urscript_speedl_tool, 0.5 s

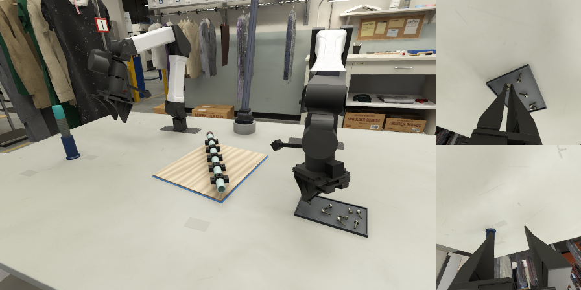R -383 255 858, -26 91 -32, 77 0 -63, 61. L 198 352 465, 8 99 -14, 93 -2 36, 8. Camera 381, -2 41 91, 100 4 0

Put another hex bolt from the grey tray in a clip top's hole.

speedl(in_tool([0.000, 0.000, 0.000, 0.00, 0.00, 0.00]), a=5) # right
rq_move(46) # right
speedl(in_tool([-0.017, -0.014, 0.004, -0.22, -0.14, -1.09]), a=5) # left
rq_move(255) # left
